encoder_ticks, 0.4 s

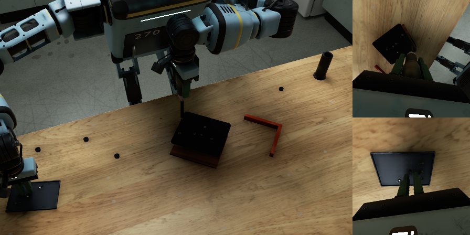R joints 101 78 -80 86 -94 80 12, 474 -558 26, 0 -1 -100, -7 -100 1, 12. L joints 131 7 -82 96 -79 99 6, 427 -39 224, 0 1 -100, -100 -9 0, 35. Torso joints 350. Camera 1156 -321 1022, -61 22 -77, 35 94 -1
3192,2930,1141,3026,982,2956,2190,12,3539,2129,1118,3144,1152,3169,2114,35,350

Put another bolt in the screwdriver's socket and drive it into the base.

3183,2923,1138,3015,983,2949,2208,12,3540,2129,1119,3144,1153,3170,2114,0,350
